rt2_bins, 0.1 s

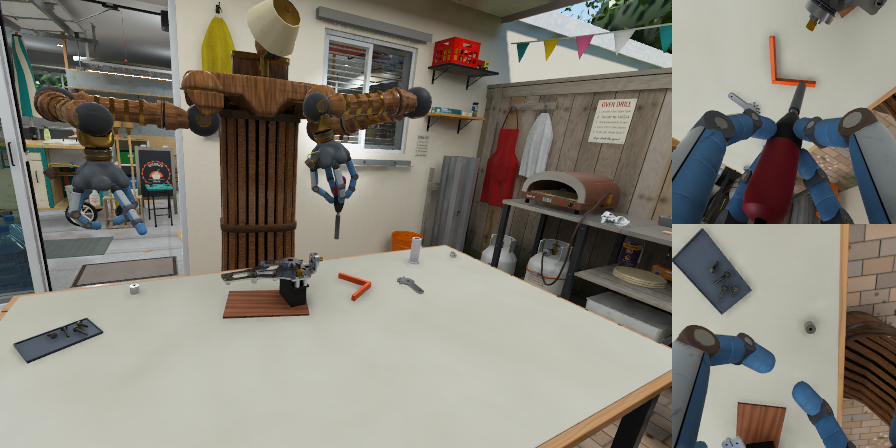R 523 -484 238, 0 0 -100, -71 71 0, 32, tips 0 -25 163, 146 0 157, 0 26 163, -146 0 158. L 549 176 331, 0 32 -95, -7 -94 -32, 33, tips 0 27 177, 25 1 177, 0 -26 177, -24 1 177. Base. Camera 1548 -196 540, -90 33 -27, 33 94 7

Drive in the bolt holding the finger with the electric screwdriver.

0 128 128 128 128 128 128 213 128 128 128 128 128 128 128 128 128 128 128 128 134 111 128 127 128 121 231 128 128 128 128 128 128 127 128 129 128 128 128 128 128 128
